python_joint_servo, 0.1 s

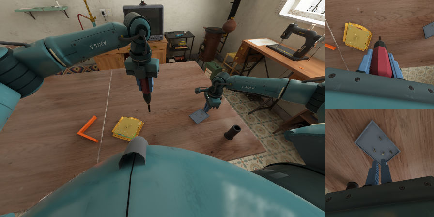R joints 72 62 -93 93 -100 71 -47, 454 -351 72, 0 0 -100, 99 -17 0, 7. L joints 93 10 -84 82 -88 97 53, 467 -15 280, 1 0 -100, -34 -94 0, 33. Torso joints 417. Base. Camera 104 -14 579, 62 -12 -77, -20 -98 0
right.servo_j([1.249, 1.074, -1.621, 1.625, -1.751, 1.246, -0.814])
right.gripper.move(0.007)
left.servo_j([1.626, 0.172, -1.465, 1.437, -1.538, 1.691, 0.924])
left.gripper.move(0.033)
torso.move(0.417)
base.move(0.000, 0.000, 0.000)

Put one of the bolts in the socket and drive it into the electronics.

right.servo_j([1.248, 1.076, -1.621, 1.627, -1.751, 1.245, -0.814])
right.gripper.move(0.009)
left.servo_j([1.628, 0.172, -1.463, 1.439, -1.537, 1.693, 0.927])
left.gripper.move(0.000)
base.move(0.000, 0.008, 0.000)
